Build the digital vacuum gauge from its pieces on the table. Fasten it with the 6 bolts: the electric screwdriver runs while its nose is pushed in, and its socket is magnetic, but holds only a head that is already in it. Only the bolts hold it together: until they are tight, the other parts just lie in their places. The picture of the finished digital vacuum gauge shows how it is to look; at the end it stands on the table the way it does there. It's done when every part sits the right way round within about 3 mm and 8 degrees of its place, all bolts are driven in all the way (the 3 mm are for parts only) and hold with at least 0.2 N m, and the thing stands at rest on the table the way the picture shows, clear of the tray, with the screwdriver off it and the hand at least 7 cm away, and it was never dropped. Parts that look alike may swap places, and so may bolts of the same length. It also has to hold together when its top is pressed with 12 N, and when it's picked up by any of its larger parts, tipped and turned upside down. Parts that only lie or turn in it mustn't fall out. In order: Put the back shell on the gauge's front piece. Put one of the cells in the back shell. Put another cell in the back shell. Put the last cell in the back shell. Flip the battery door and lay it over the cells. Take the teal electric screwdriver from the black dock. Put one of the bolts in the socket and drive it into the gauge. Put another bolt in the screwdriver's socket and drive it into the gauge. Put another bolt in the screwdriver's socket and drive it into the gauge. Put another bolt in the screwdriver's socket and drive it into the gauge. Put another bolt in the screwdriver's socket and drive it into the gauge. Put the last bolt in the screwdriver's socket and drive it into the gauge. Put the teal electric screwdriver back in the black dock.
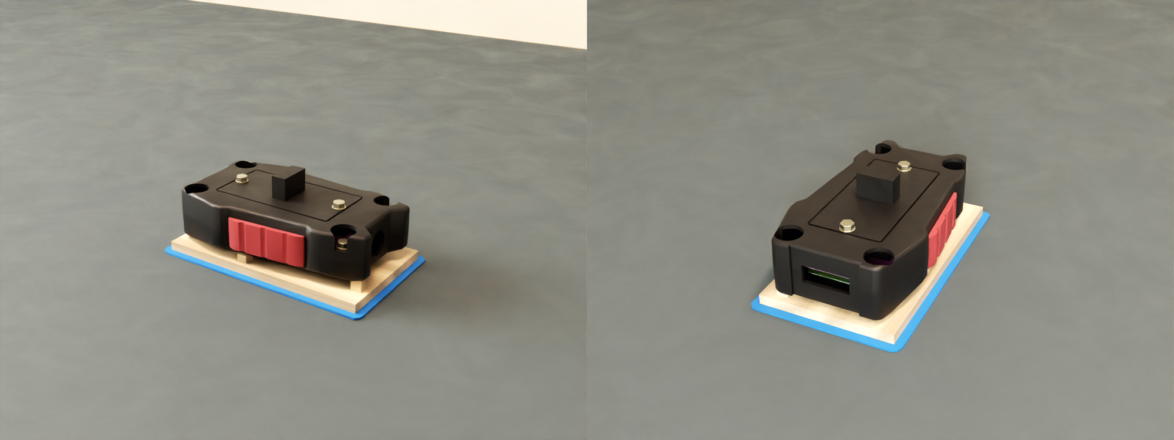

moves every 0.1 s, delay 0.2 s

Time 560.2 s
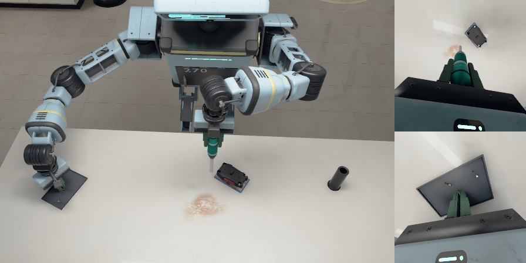C551 R372767400501600500437500422004e379703476 L513699400500600499600500495032e582661431

R503501498
R501502500
R500502501500500500495
hold
hold
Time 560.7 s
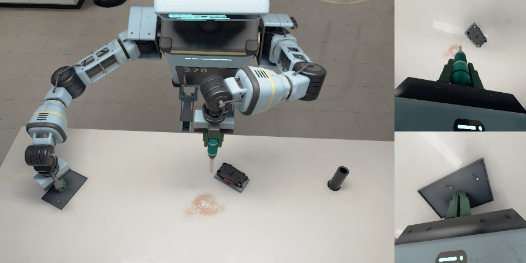C551 R373767399501600500437500422004e380703475 L513699400500600499600500495032e581661431

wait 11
R500501500
R500498500
R502492500500500499500
R507484500500499497500
R513477500500497494500
R521472500499496491500
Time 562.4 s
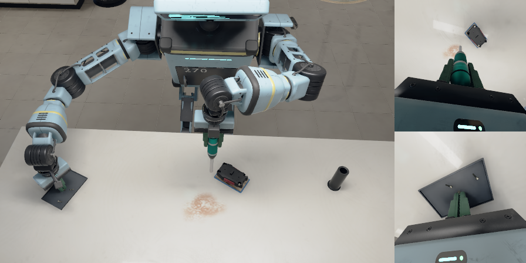C551 R374766399501600500437501422002e380703476 L513699400500600499600500495032e582661431

R529473501499495488500
R538478501499494485500
R545485501498494483500
R550492501497493483500
R553497501497493483500
